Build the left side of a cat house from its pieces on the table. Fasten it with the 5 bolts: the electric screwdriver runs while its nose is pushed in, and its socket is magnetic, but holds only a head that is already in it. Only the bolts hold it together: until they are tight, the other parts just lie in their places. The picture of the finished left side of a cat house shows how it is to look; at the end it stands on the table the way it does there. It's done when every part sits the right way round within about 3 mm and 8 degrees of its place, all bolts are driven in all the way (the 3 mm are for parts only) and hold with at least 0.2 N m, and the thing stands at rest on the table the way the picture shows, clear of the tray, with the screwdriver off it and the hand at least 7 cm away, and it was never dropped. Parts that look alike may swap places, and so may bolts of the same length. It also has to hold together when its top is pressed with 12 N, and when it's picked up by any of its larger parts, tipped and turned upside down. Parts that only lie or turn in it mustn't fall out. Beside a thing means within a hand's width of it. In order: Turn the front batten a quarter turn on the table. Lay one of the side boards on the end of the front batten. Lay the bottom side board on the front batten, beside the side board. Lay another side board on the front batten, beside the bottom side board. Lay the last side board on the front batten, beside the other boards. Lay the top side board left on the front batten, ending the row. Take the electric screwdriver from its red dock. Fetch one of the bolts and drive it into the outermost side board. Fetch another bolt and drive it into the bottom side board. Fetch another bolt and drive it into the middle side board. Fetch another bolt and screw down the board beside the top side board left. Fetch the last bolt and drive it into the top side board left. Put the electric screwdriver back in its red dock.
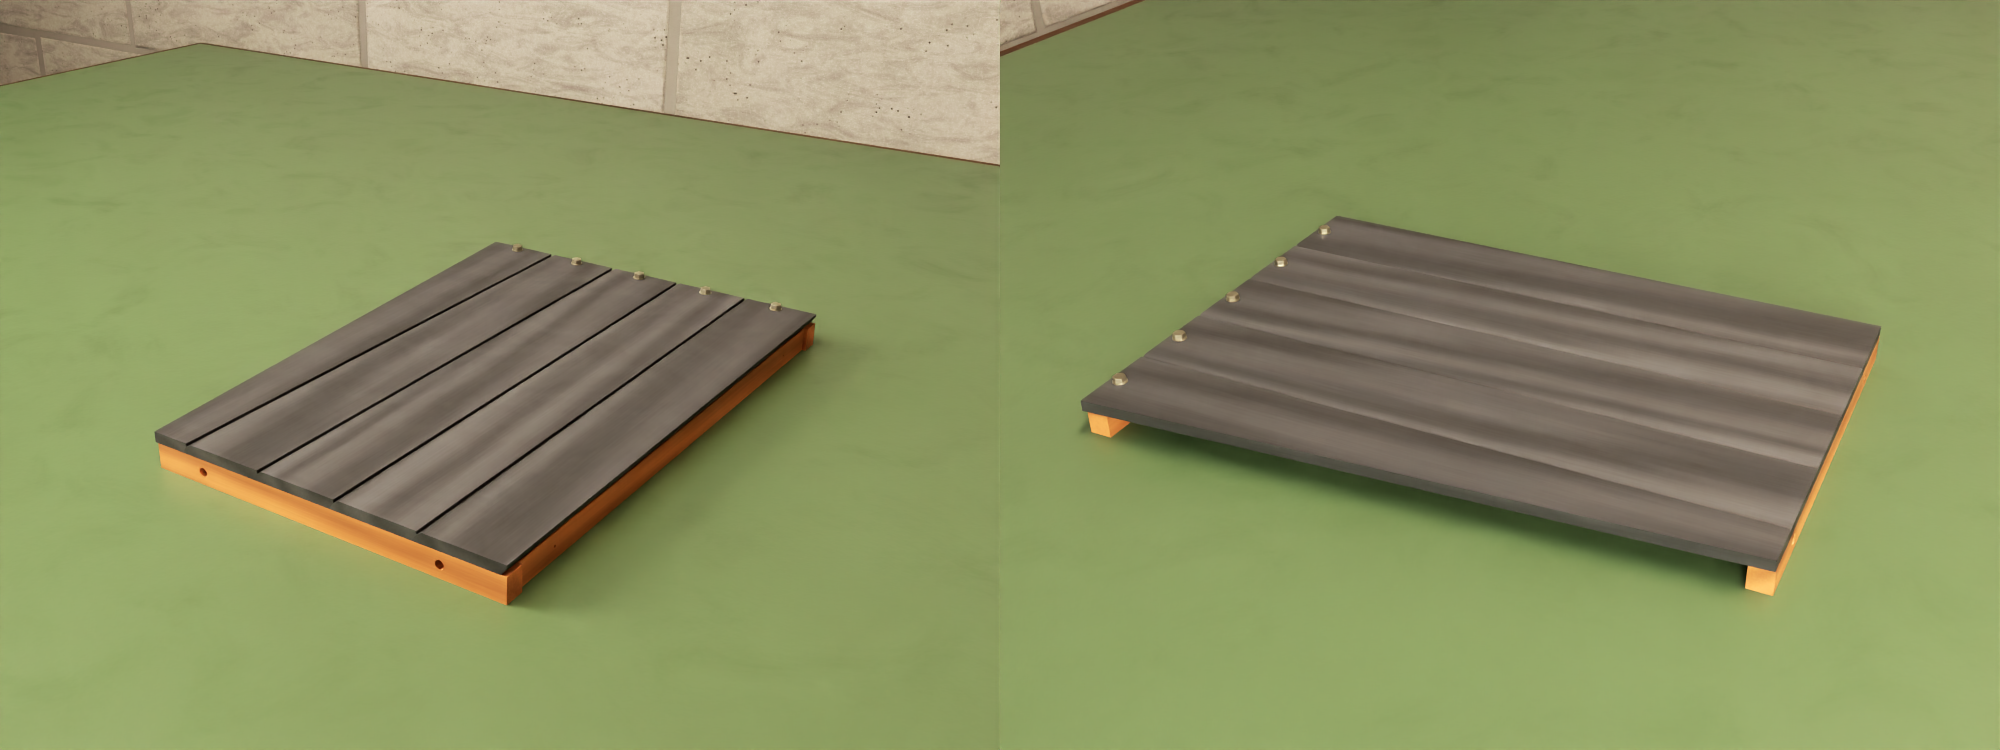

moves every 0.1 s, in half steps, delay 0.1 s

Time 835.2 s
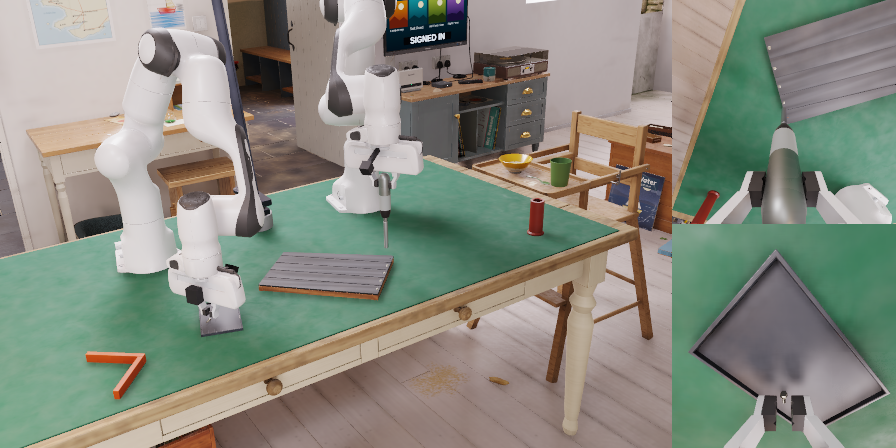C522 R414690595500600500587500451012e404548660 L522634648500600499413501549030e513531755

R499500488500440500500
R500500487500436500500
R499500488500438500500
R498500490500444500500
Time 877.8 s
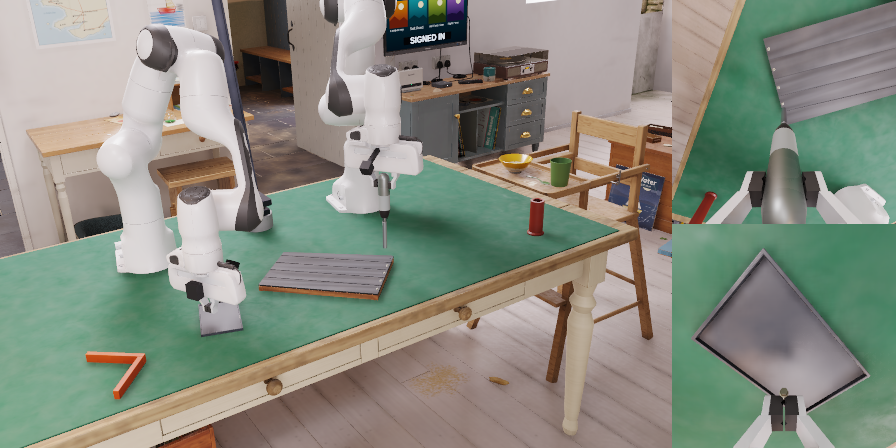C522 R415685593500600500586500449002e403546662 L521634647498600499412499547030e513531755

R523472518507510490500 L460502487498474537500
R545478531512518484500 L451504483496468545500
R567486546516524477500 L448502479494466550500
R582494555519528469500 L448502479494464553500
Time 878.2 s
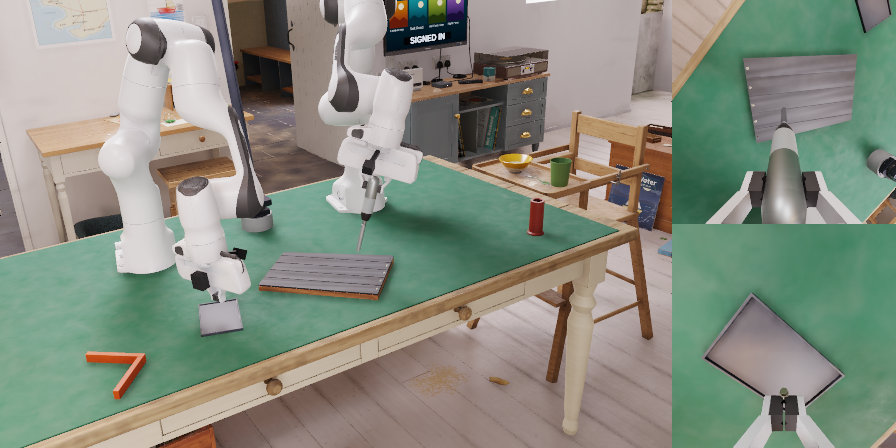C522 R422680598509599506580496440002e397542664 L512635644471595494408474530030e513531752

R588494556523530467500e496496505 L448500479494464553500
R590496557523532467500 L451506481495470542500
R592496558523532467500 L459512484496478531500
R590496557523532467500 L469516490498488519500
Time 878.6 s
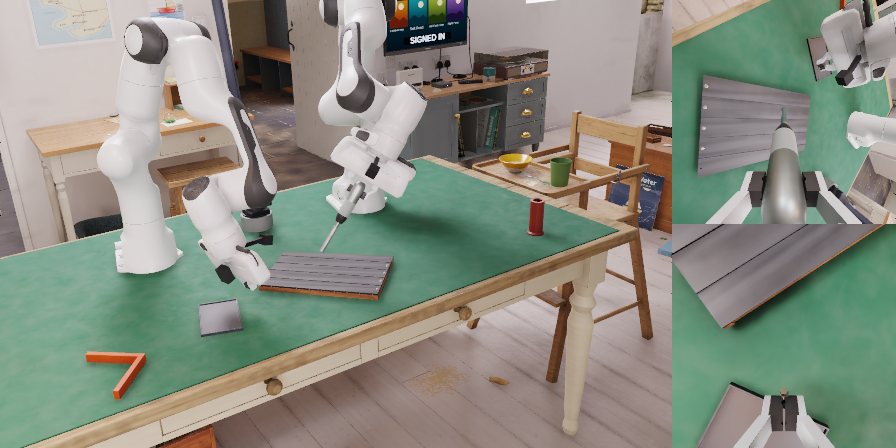C522 R440679610534593515562490422002e396541665 L502636640444581481417445511030e513532749

R589494554524532465500 L484514492
R585494554522532464500 L491508496501500503500
R584494552521530466500 L496502500
R572492544518526473500
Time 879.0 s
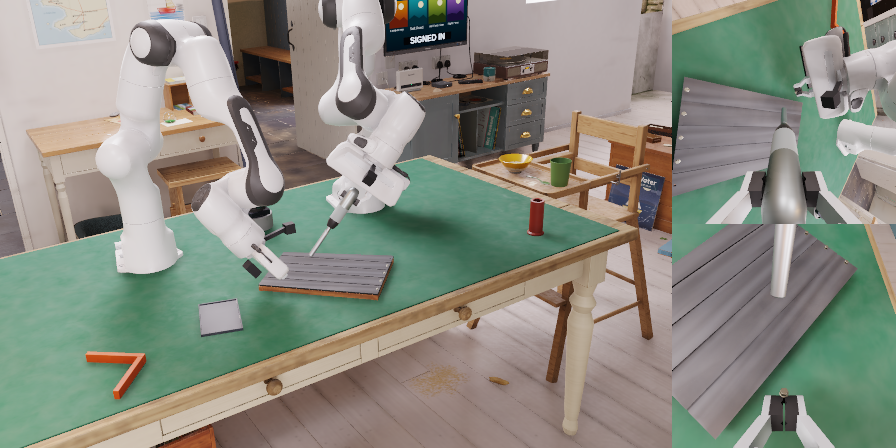C522 R458678622559579518539491409002e398542665 L498639639440577478420440508030e512533746

R557490534514520480500
R538486523509510486500
R521486512
R508488506501500498500
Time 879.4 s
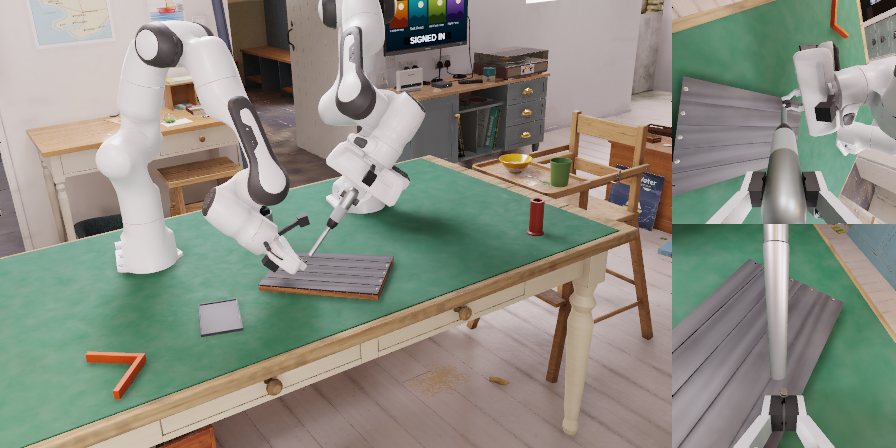C522 R469676628571569516527495404002e399542667 L498639639440577478420440508030e512533746

hold
hold
hold
hold
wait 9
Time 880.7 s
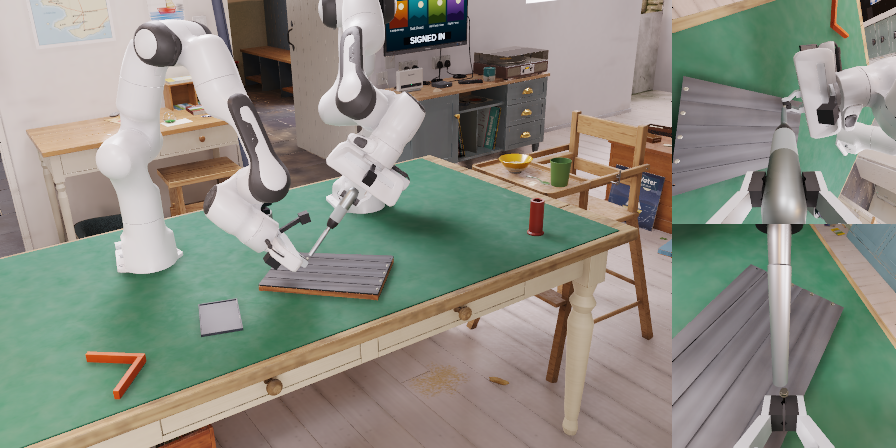C522 R470675629571569516527495404002e399542667 L498639639440577478420440508030e512533746

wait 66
R503498504
R505494507
R507492508
R505494503
R504496502
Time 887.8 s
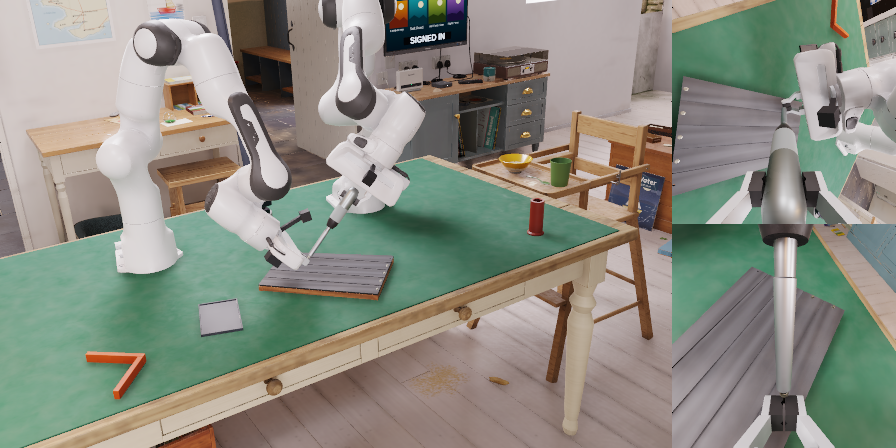C522 R470674630571569516527495404002e398541668 L498639639440577478420440508030e512533746

R502496501
R504494502
R505492503
R508492502
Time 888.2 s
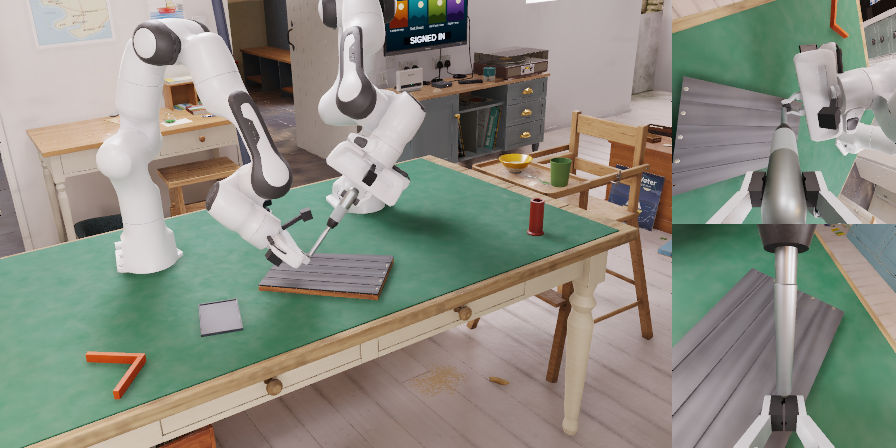C522 R471673630571569516527495404002e398541668 L498638639440577479421440508030e512533746

R508492502
R510492503
R510492503
R508492502
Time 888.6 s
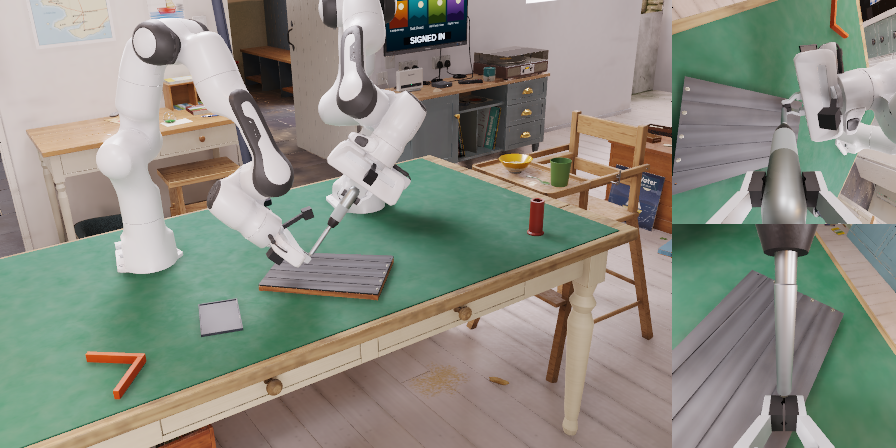C522 R472672630570569516527495404002e397541668 L499638639440577479420440508030e512533746

hold
R504496502
R502498501
R500500500
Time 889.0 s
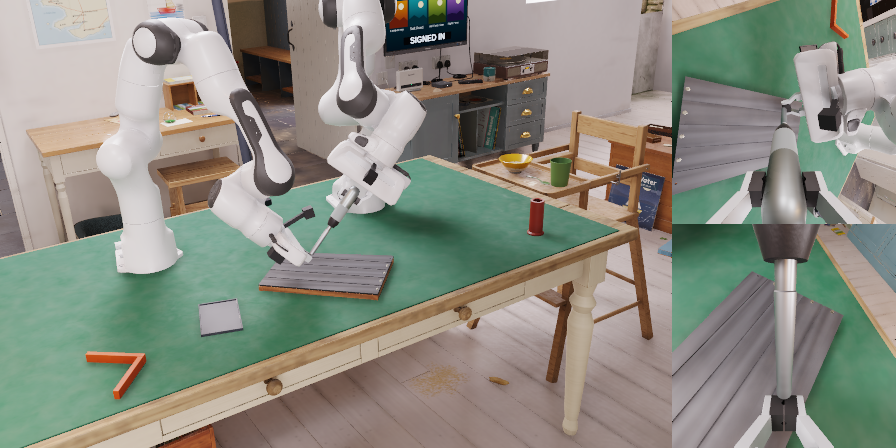C522 R472672630570569516527495404002e397541668 L499638639440577478420440508030e512533746

R496502500
R496504500
R496504500
R496504498
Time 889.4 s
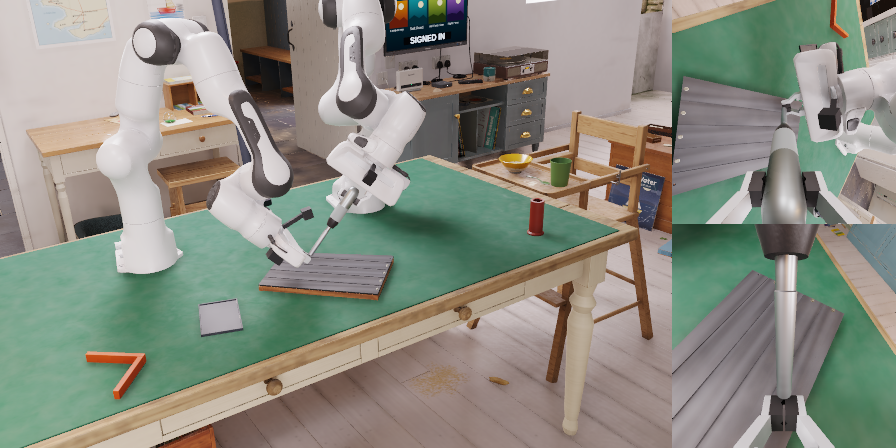C522 R471673630571569516527495404002e398541668 L498638639440577479421440508030e512533746

hold
hold
hold
hold
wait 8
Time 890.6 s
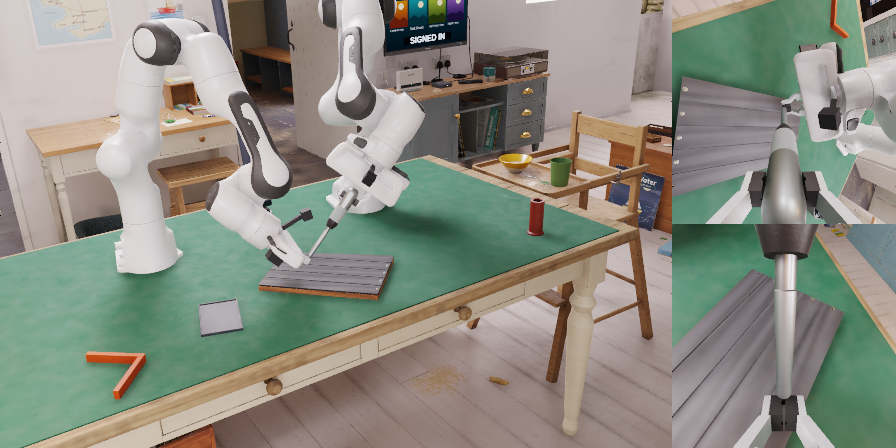C522 R471673630571569516527495404002e398541668 L498639639440577478420440508030e512533746

hold
hold
hold
hold
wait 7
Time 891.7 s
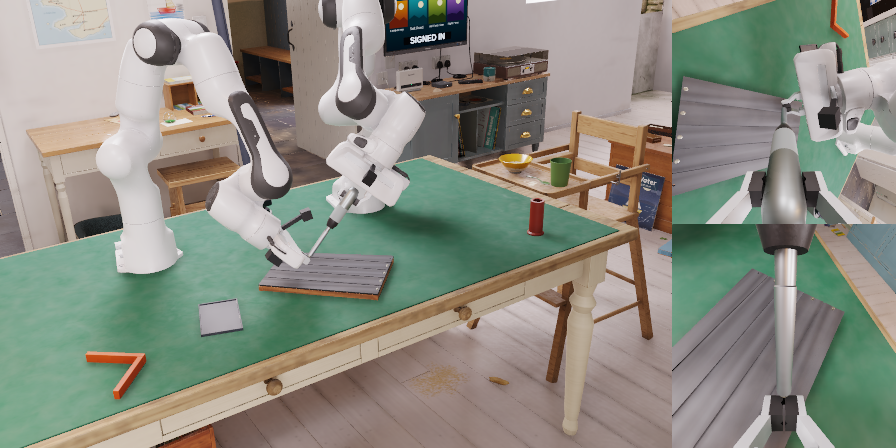C522 R471673630571569516527495404002e398541668 L498639639440577478420440508030e512533746

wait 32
R502498501
R504496502
R504494502
hold
R502498501500500500515
R502500501500500500510
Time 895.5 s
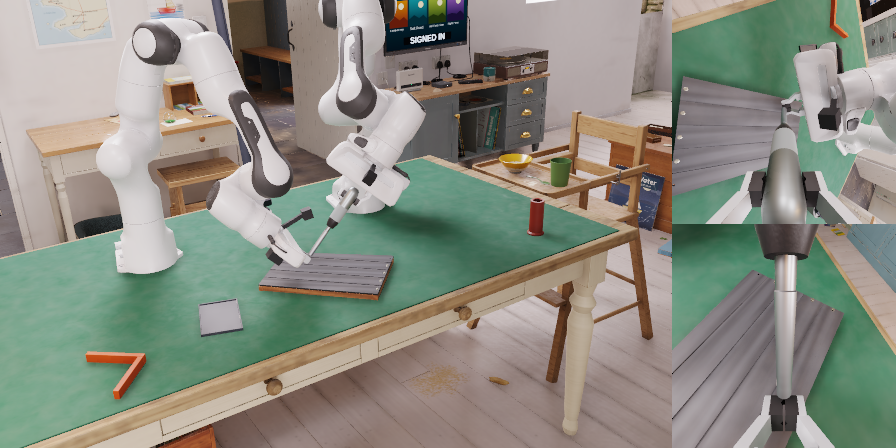C522 R471673630571569516527495404002e397541668 L498638639440577479421440508030e512533746

hold
hold
hold
hold
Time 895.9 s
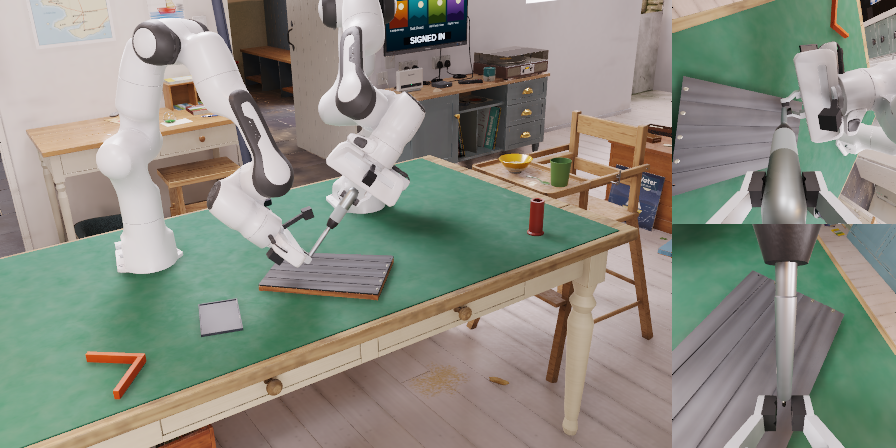C522 R472673630571569516527495404012e398541668 L498639639440577479420440508030e512533746

R495498497 L504494500
R487496496 L508488502
R487496498 L520484510501500494500
R494500504499502502500 L533488525505504480500
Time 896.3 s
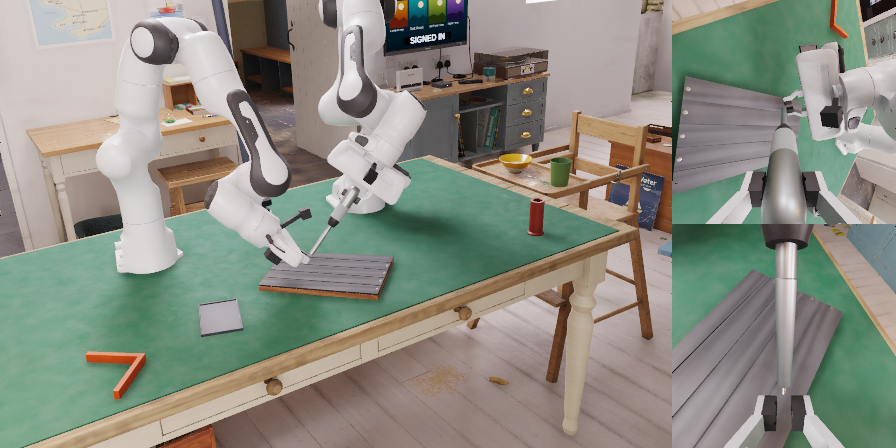C522 R470672630571569516527495404012e397540668 L499637639440577479420440508030e512533747

R511510514498504508500e515506516 L550492540508508464500
R531522528498504514500 L568496553513512451500
R546532538498504519500 L579496558515514441500
R547534540497506521500 L580496559516514439500
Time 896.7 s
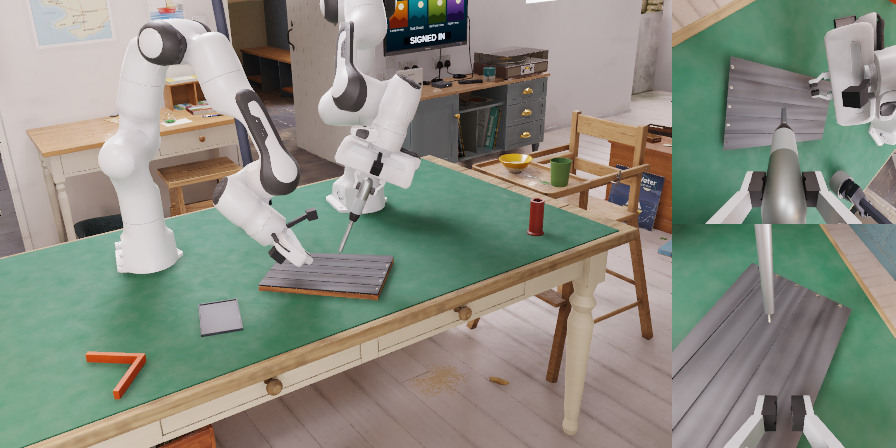C522 R474675634566574514525495403012e399542670 L511636648464593488407465510030e513531755

R538536532497504516500 L568500548514512447500e508494535
R523540518497502510500 L550510535510508460500
R507538503 L529522523507506477500
R502526501 L515524510503504488500
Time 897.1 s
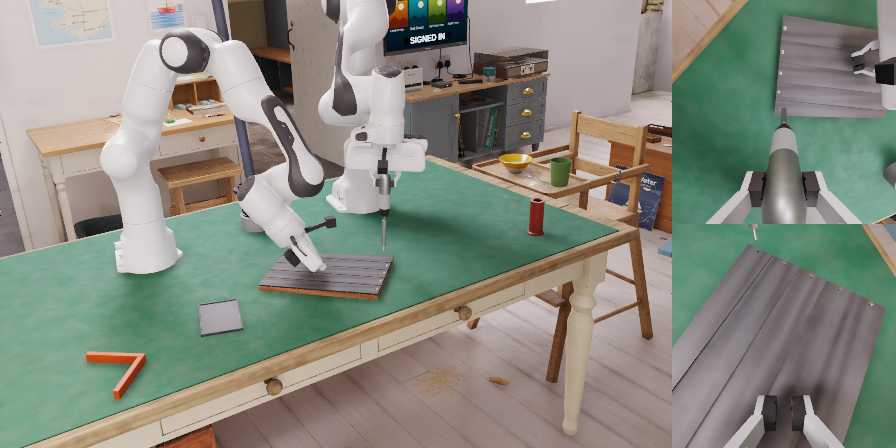C522 R480683639558581511523497403012e408548674 L523637658497600498401498515030e514529762

R501514498 L505520503
R498510499 L500508500
R498506499
R498504499
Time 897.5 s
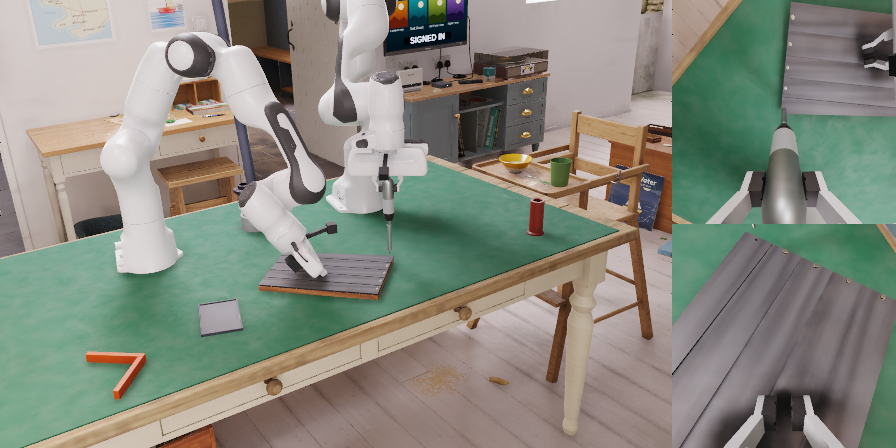C522 R480686639558580511523496403012e411551674 L525641658500600499401501517030e514530760

L500498500
R500502500
R500502500
hold
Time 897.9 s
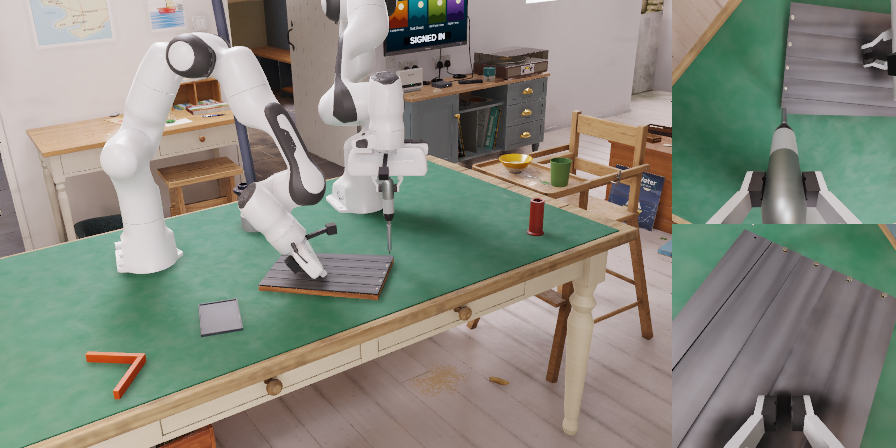C522 R480687639559580511523496403012e412551674 L525641658500600499401501517030e514530760

R498502499
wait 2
R499502502
hold
R499504502
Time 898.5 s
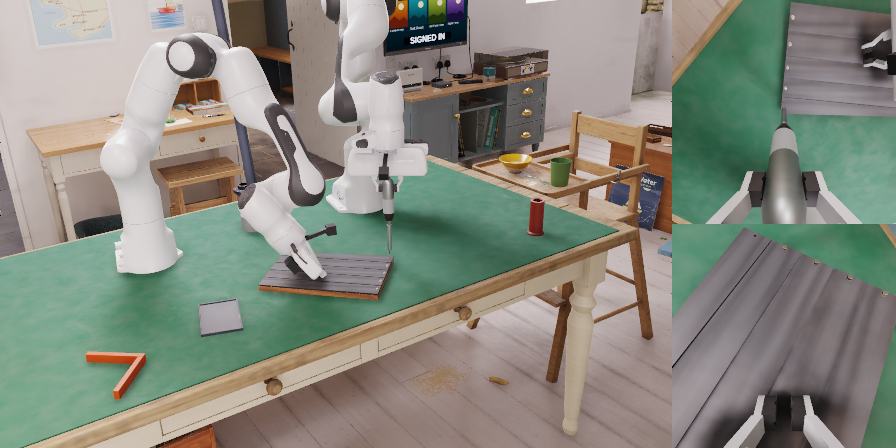C522 R480687639559580511523496403012e412551674 L525641658500600499401501517030e514530760

hold
R499506502
hold
hold
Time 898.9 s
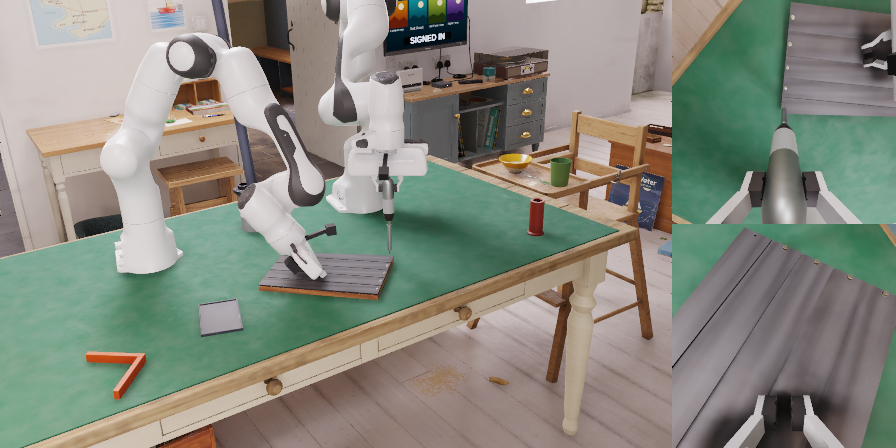C522 R480687639559580511523496403012e412551674 L525641658500600499401501517030e514530760

hold
hold
hold
hold
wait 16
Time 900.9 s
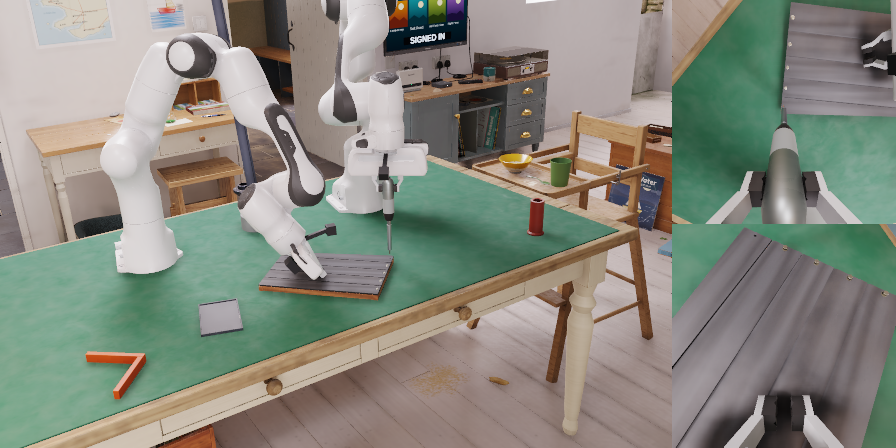C522 R480687639559580511523496403012e412551674 L525641658500600499401501517030e514530760

hold
hold
hold
hold
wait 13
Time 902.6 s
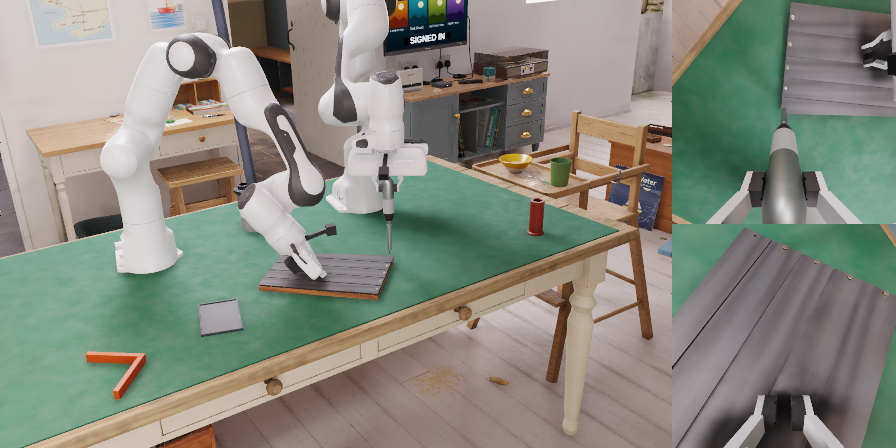C522 R480687639559580511523496403012e412551674 L525641658500600499401501517030e514530760

hold
hold
hold
hold
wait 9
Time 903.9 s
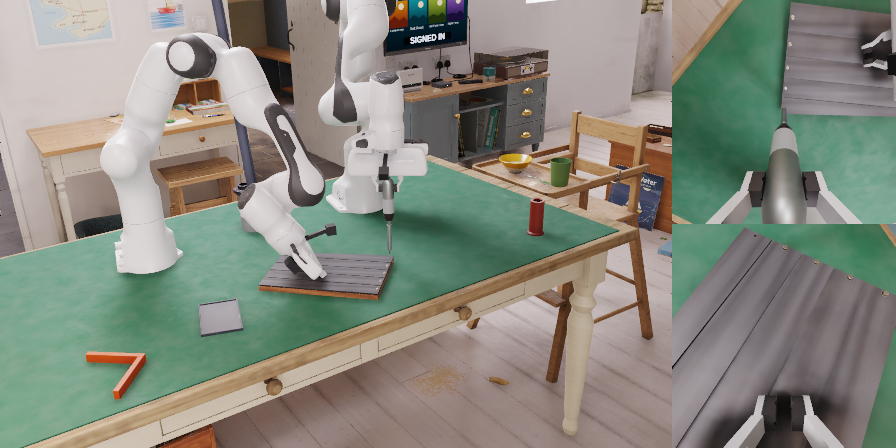C522 R480687639559580511523496403012e412551674 L525641658500600499401501517030e514530760

hold
hold
hold
hold
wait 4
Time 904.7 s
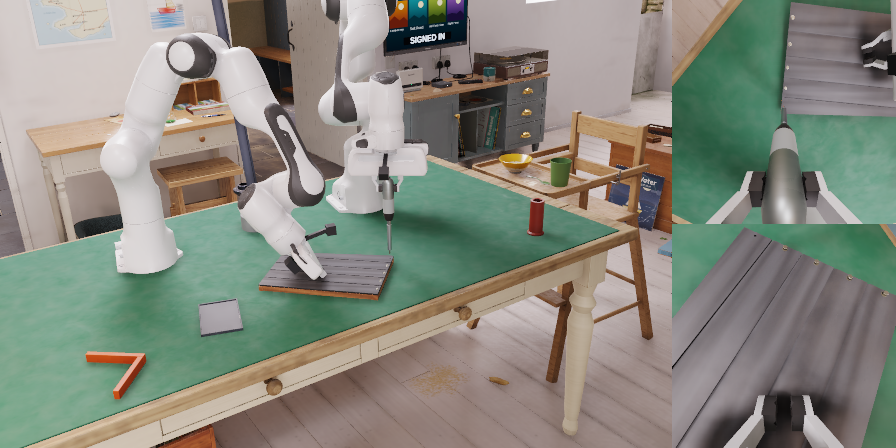C522 R480687639559580511523496403012e412551674 L525641658500600499401501517030e514530760

hold
hold
hold
hold
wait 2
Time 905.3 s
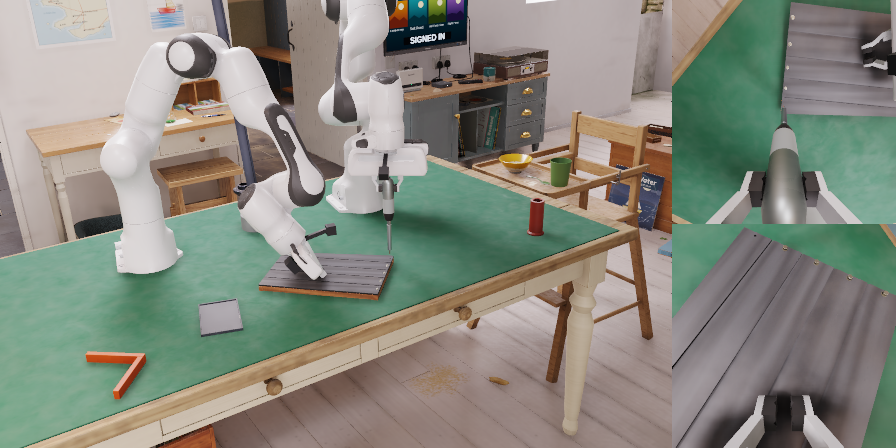C522 R480687639559580511523496403012e412551674 L525641658500600499401501517030e514530760

hold
hold
hold
hold
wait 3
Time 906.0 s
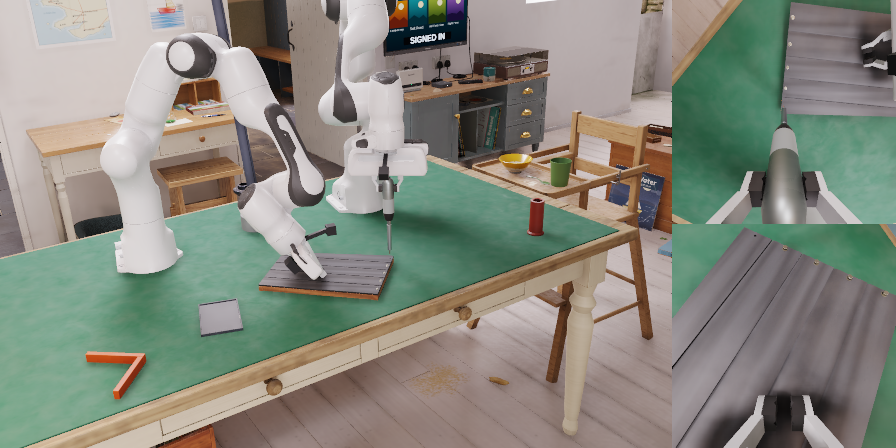C522 R480687639559580511523496403012e412551674 L525641658500600499401501517030e514530760

hold
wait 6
L500500500
L500504500
L501510503
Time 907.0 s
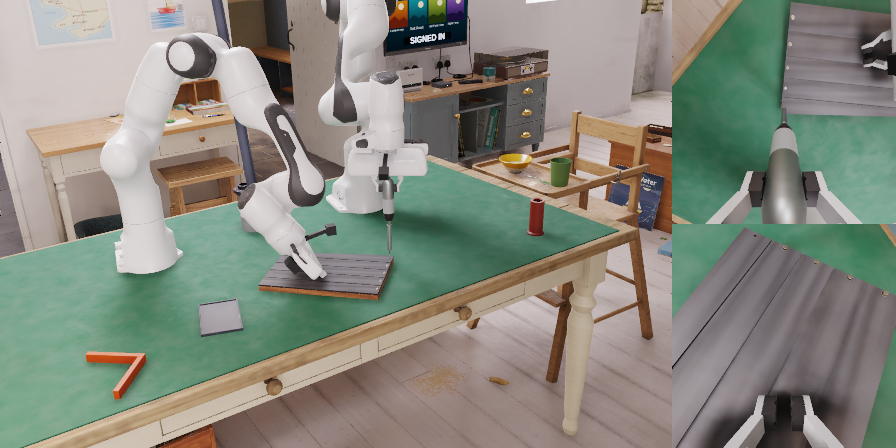C522 R480687639559580511523496403012e412551674 L525641658500600499401501517030e514530760

L501514503
L502514501
L500510500
L500506500
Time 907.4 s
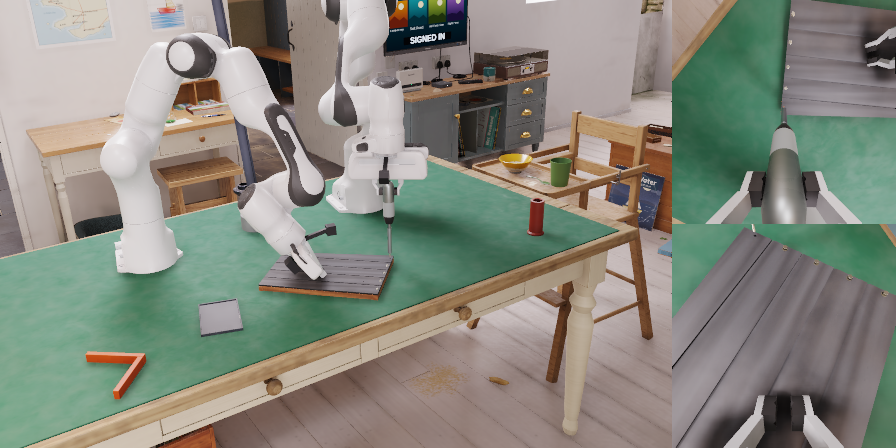C522 R480687639559580511523496403012e412551674 L525643659500600499401500517030e514530759

L500504500
L500506500
L500504500
L500504500
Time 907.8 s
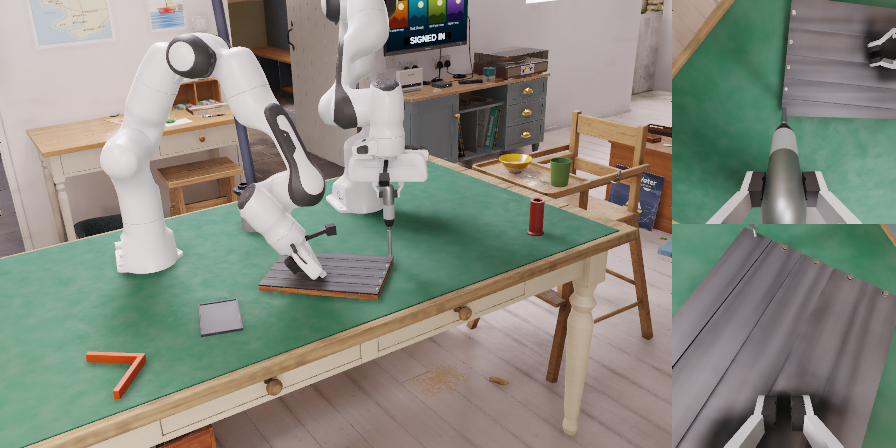C522 R480687639559580511523496403012e412551674 L525645659500600499401501517030e514530758

hold
hold
hold
hold
hold
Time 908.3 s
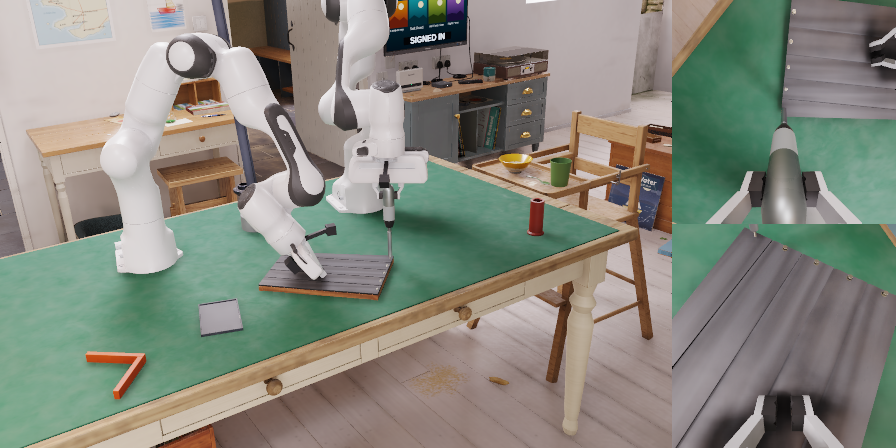C522 R480687639559580511523496403012e412551674 L525646659500600499401501517030e514530757

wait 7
L500500500
L500504500
L500508500
L500508500
L500508500
L500510500
